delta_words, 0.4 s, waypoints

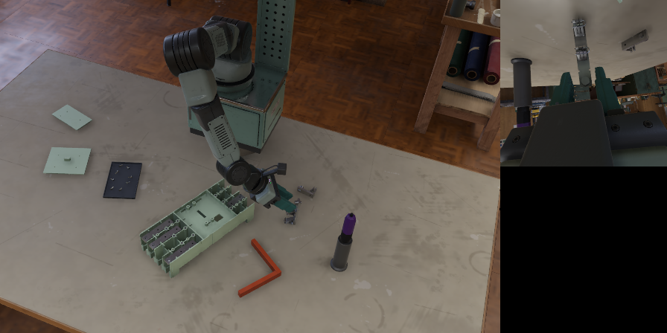R 158 1250 1081, 70 70 11, -18 2 98, 32. Camera 1347, 3 72 70, 100 -4 0

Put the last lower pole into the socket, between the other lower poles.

R right 7 up 22 away 2 tipnear 9 ccw 14 tipleft 23 close 18
